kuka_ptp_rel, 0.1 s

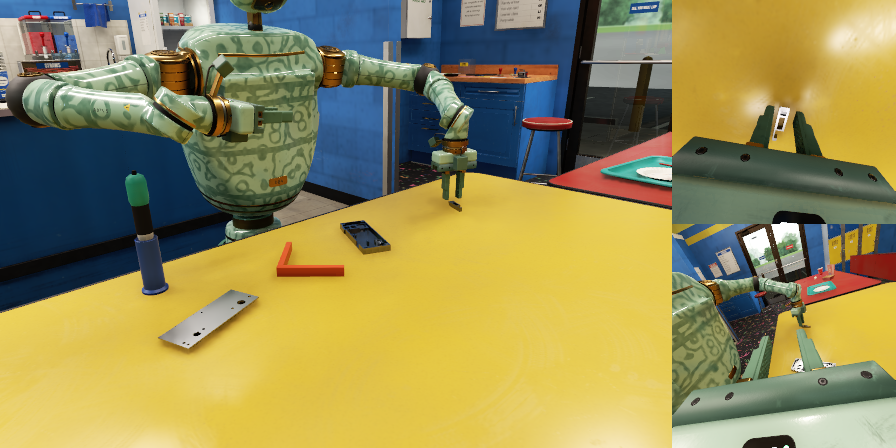R joints 90 72 -84 107 -28 68 -106, 454 -182 302, -6 99 -10, 100 6 -7, 36. L joints 84 65 -91 104 105 -90 41, 473 358 33, 0 1 -100, 43 90 1, 28. Torso joints 250. Base. Camera 1205 -682 411, -72 61 -35, 65 76 -3

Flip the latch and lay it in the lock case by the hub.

L: PTP_REL {A1 -0.28, A2 -0.14, A3 -0.03, A4 -0.26, A5 -0.30, A6 0.35, A7 -0.19}
